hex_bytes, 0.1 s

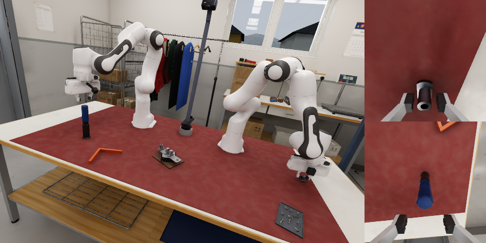R -543 315 1032, 0 100 0, -44 0 -90, 56. L 773 551 837, 0 100 0, 98 0 -20, 34. Camera 576, 5 35 94, 99 -13 0

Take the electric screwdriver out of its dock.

8008008008008008004D18047F980A80080080092F
